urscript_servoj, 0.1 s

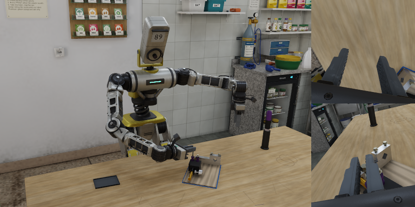R joints 49 19 -55 56 133 -70 85, 500 17 118, -15 98 -14, 99 15 -1, 10. L joints 70 64 -62 98 -97 102 -89, 439 350 182, -2 1 -100, 85 -52 -2, 46. Torso joints 386. Base. Camera 1633 -760 779, -85 43 -30, 45 90 1
servoj([0.8500, 0.3345, -0.9548, 0.9835, 2.3133, -1.2293, 1.4912]) # right
rq_move(231) # right
servoj([1.2266, 1.1131, -1.0862, 1.7184, -1.6929, 1.7801, -1.5601]) # left
rq_move(148) # left
set_torso([0.386])
set_base([0.000, 0.000, 0.0000])

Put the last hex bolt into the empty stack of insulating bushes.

servoj([0.8458, 0.3268, -0.9535, 0.9655, 2.3115, -1.2355, 1.4770]) # right
rq_move(254) # right
set_base([0.000, 0.000, 0.0001])
